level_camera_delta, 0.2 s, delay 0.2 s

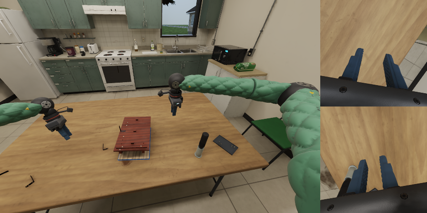R 86 452 547, -1 100 0, -17 0 99, 22. L -545 538 428, 32 93 -20, 46 -34 -82, 37. Base. Camera 1494, 0 60 80, 100 0 0

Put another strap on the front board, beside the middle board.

R500500500 L412520462506536479500 B500500500
